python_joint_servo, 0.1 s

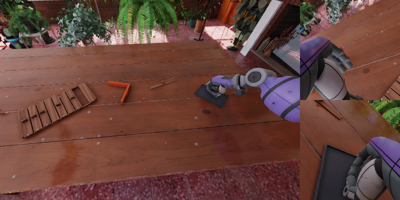R joints 67 59 -39 77 84 -46 -27, 588 -373 7, 8 4 -100, 89 44 9, 0, tips 18 40 105, 19 54 107, 6 45 62, -10 43 56. L joints 92 61 -20 68 56 -87 4, 575 539 247, -2 -5 -100, -96 -27 4, 58, tips 15 -10 124, 21 -83 125, 4 -83 125, -12 -84 122. Torso joints 358. Base. Head -5 50. Camera 183 -7 473, 64 -6 -77, -9 -100 0
right.servo_j([1.165, 1.031, -0.689, 1.347, 1.459, -0.796, -0.469])
right.gripper.move(0.000)
right.move_thumb(0.018, 0.040, 0.105)
right.move_index(0.019, 0.054, 0.107)
right.move_middle(0.006, 0.045, 0.062)
right.move_ring(-0.010, 0.043, 0.056)
left.servo_j([1.611, 1.059, -0.355, 1.183, 0.972, -1.522, 0.076])
left.gripper.move(0.058)
left.move_thumb(0.015, -0.010, 0.124)
left.move_index(0.021, -0.083, 0.125)
left.move_middle(0.004, -0.083, 0.125)
left.move_ring(-0.012, -0.084, 0.122)
torso.move(0.358)
base.move(0.000, 0.000, 0.000)
head.move(-0.090, 0.874)

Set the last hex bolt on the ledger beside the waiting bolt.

right.servo_j([1.173, 1.041, -0.686, 1.362, 1.457, -0.809, -0.455])
right.move_thumb(0.018, 0.043, 0.104)
right.move_index(0.019, 0.051, 0.105)
right.move_ring(-0.011, 0.042, 0.056)
left.servo_j([1.611, 1.058, -0.355, 1.183, 0.972, -1.522, 0.075])
head.move(-0.089, 0.874)
